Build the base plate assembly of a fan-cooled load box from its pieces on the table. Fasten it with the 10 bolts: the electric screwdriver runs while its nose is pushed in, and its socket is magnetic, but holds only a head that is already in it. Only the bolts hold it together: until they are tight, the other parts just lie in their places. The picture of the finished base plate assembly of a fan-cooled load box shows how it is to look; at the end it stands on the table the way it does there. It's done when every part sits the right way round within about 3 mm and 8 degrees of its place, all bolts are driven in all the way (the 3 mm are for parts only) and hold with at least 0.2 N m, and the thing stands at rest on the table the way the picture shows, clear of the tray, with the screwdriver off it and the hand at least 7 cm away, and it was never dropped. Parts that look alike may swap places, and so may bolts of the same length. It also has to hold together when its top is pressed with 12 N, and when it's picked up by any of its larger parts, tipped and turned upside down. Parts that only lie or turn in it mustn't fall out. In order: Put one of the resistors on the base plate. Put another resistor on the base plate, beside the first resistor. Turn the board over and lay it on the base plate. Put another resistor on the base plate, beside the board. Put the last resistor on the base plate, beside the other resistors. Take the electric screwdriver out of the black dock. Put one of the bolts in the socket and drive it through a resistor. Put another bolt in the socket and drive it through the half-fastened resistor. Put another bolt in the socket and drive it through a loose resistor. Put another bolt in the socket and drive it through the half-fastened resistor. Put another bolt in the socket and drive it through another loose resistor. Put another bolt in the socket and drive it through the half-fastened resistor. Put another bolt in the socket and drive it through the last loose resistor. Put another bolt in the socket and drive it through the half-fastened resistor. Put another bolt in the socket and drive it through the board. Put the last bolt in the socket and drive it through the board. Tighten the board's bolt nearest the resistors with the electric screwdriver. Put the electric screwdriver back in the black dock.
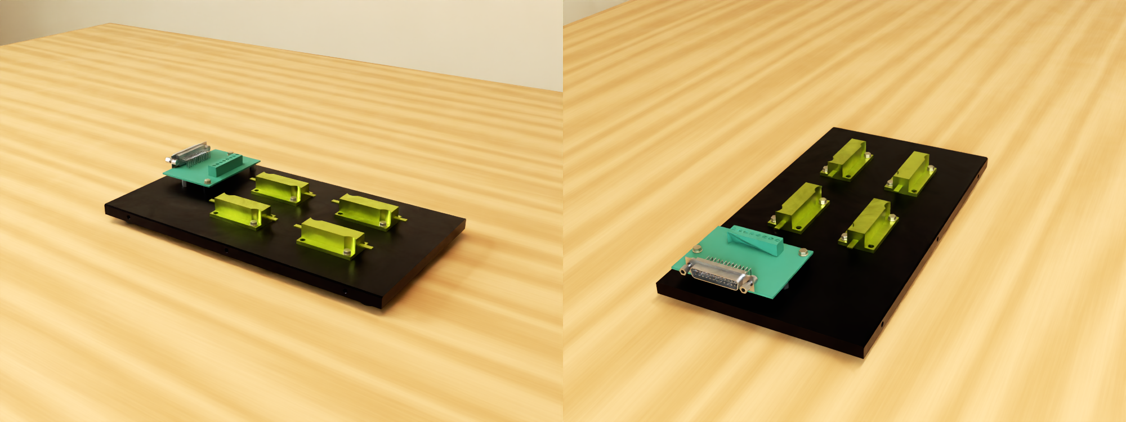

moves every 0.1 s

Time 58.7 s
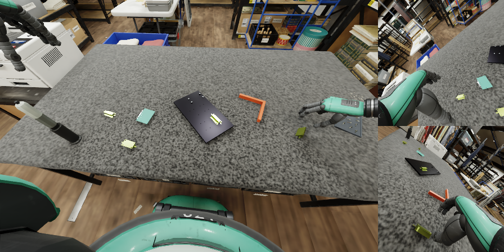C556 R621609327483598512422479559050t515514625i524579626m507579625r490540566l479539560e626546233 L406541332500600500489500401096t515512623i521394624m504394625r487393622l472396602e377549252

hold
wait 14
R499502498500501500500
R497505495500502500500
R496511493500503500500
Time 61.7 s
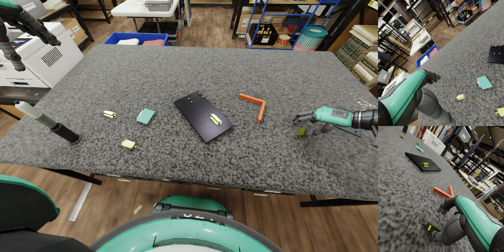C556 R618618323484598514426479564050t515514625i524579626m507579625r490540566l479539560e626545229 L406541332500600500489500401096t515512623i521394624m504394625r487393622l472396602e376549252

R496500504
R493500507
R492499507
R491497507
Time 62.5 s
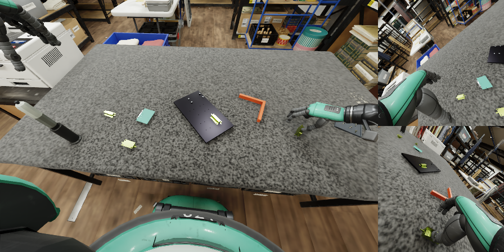C556 R613616328484598513426479564051t515513625i524579626m507579625r490540566l479539560e626547232 L406541332500600500489500401096t515512623i521394624m504394625r487393622l472396602e377549252

R492500507
R492500506t500501500
R494498505t500501500
R496495503
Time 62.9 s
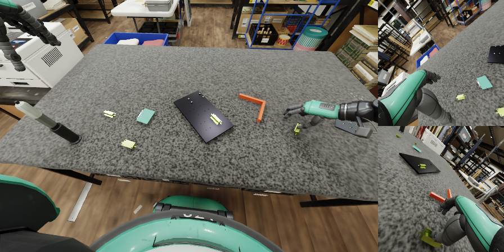C556 R610616331484598513426479564050t515514625i524579626m507579625r490540566l479539560e625548233 L406541332500600500489500401096t515512623i521394624m504394625r487393622l472396602e377549252

R498494500499500498500
R501493498497500496500t500505500i500495500m500495500
R504492496495500495500
R507491495495500495500t500505500i500494500m500495500
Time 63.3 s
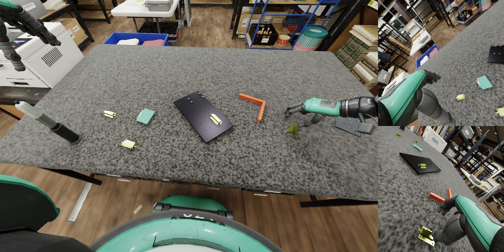C556 R611613330488599510425485564043t515518625i524576626m507576625r490540566l479539560e626546233 L406541332500600500489500401096t515512623i521394624m504394625r487393622l472396602e377549252

R509492493495500495500t500505500i500495500m500495500
R509493494496500495500t500503500i500497500m500499500
R507495495497500496500t501507499i499495499m500496499r500500498l500500498
R504497496498500498500t501512498i499493499m500494499r500500497l500500497
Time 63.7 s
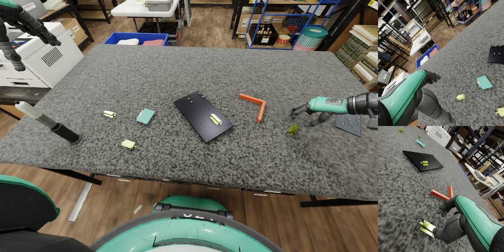C556 R614611328495600504424493565034t515523624i524571626m507572625r490540566l479539559e626544232 L406541332500600500489500401096t515512623i521394624m504394625r487393622l472396602e376549252

Rt500501500i500500499m500499500r499500500l500500501
Rt499497501i500502501m500501501r500500501l500500502
Ri501504501r500500502l500500502
hold
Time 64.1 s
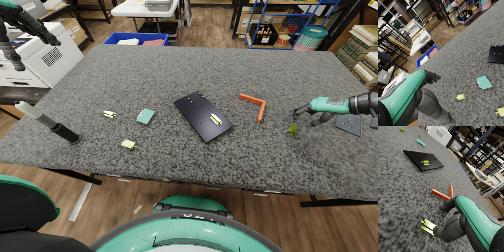C556 R615611327495600503424494565032t515524625i524571626m507571626r490540566l479539560e626544232 L406541332500600500489500401096t515512623i521394624m504394625r487393622l472396602e376549252

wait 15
R500500500
R501504500
R501509500
R501516500
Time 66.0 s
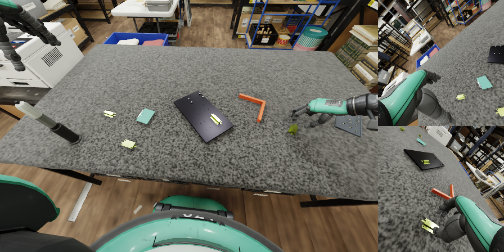C556 R615613327495600503424494565032t515524625i524571626m507571626r490540566l479539560e626545233 L406541332500600500489500401096t515512623i521394624m504394625r487393622l472396602e377549252

R501521501500499500500
R502522500
R501518500
R501511499
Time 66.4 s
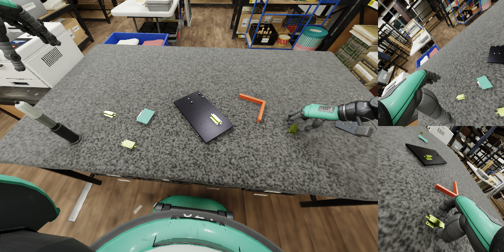C556 R615621327495600503424494565032t515524625i524571626m507571626r490540566l479539560e625548235 L406541332500600500489500401096t515512623i521394624m504394625r487393622l472396602e376549252

R501507499
hold
hold
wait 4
R500500500t500502500i500497500m500497500
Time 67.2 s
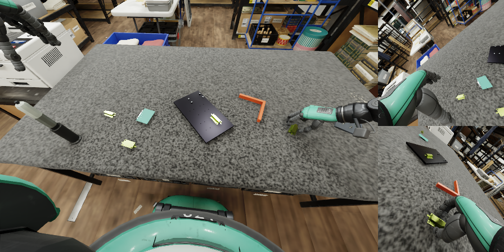C556 R616622327495600503424494565032t515524625i524571626m507571626r490540566l479539560e625549235 L406541332500600500489500401096t515512623i521394624m504394625r487393622l472396602e376549252

R500501500500500499500
Rt500504500i500495500m500495500
R499501500t500507499i499497499m500498499r500500499l500500499
Rt501511498i499495499m500496499r500500497l500500498
